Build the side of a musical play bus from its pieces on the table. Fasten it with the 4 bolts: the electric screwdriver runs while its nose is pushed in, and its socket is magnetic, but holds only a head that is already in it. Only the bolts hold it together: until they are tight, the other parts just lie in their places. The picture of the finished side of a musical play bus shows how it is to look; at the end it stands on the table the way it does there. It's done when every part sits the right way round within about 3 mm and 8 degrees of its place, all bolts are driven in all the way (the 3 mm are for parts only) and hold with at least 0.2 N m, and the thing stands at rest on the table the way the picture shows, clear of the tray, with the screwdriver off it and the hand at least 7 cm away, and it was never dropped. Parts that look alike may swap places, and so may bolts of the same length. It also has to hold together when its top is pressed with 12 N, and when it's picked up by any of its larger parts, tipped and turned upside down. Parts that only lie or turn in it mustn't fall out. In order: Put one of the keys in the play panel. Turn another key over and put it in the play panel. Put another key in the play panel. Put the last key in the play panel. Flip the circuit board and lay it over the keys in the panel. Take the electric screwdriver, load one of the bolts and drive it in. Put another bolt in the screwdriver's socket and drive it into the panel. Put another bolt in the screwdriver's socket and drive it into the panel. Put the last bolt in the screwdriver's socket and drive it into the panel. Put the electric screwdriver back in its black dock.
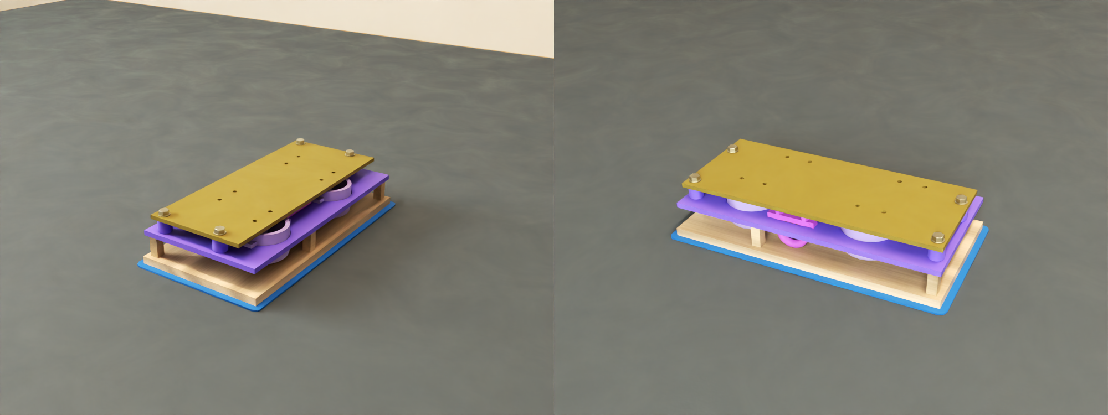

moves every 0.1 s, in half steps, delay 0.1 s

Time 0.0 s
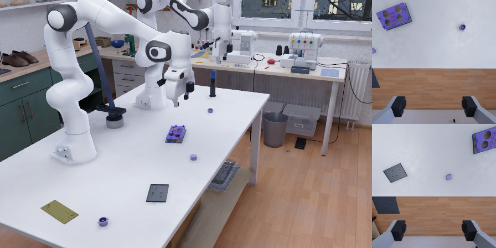C525 R494628582499600500543500590080e383543611 L547615693499600500543500590080e455543768

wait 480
R502504499500502500500 L499504503
R503510498500506500466 L499508507500500500466
R508522498500512500500 L499516519
R511534499500520500500 L498526529500498500500
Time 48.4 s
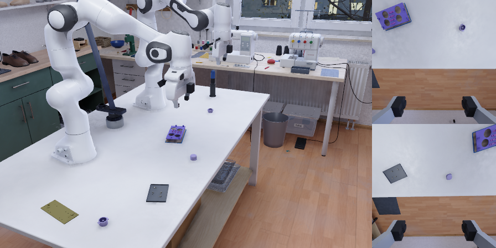C525 R495630582499600500545500589080e383543611 L547616694499600500543500590076e455543768

R514550497500526500500 L497542540500496500500
R519562494500532500500 L496556550500496500500
R524576494500536500500 L494566560500496500500
R527584494500540500500 L493570561500496500500
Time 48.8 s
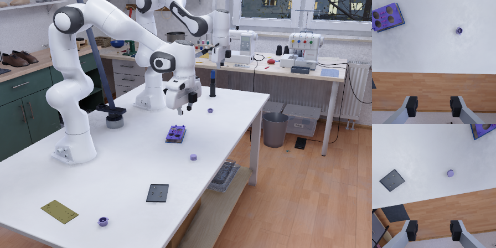C525 R499641581499600500563501578046e390544608 L546626703499600500541500591046e453542771

R528592493500540500500 L492574559500496500500
R527600492499540498500 L491574558
R526600493499538498500 L490578556500496500500
R524594494499536498500 L489584554500496500500
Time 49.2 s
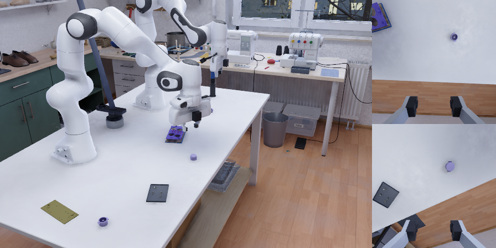C525 R504661580499600500583501556046e403549604 L545641716499600500539501592046e451542773

R522588495499532498500 L486586553500496500500
R519582494499528498500 L487584551499496498500
R519570497499524498500 L487584546502496499500
R514556497500518500500 L486584544502496499500
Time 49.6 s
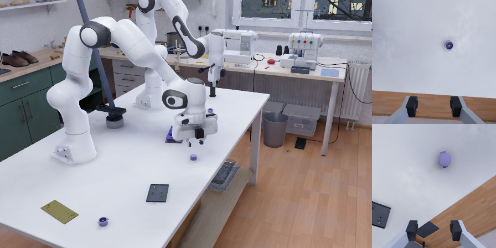C525 R509679579499600500594501535046e415557600 L542659727499600499536501593046e454542773

R510540497500512500500 L488584543
R505526497499508498500 L488586543500496500500
R503514501 L487584542500496500500
L488580536
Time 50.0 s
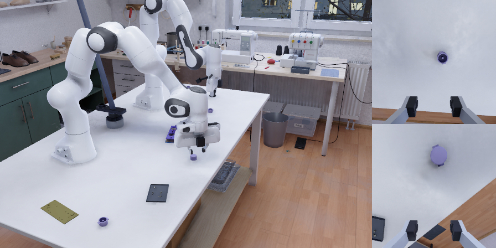C525 R510686578499600500596501526046e421562599 L539677736499600500533500594046e463544769

L491572533499498498500
L490560528500498500500
L493544520
L496528509502498499500
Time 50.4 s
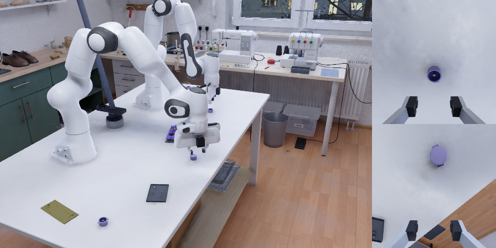C525 R510687578499600500596501527046e422562599 L537691743499600500532501595046e475548765

L497514504
L499504503
hold
L500500500
hold
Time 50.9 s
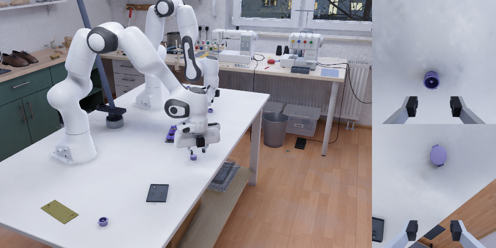C525 R510687578499600500596501527046e422562599 L537694744499600500531500595046e478549763

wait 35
L500502500
L499510498
L498520497
L496530497
L496536497
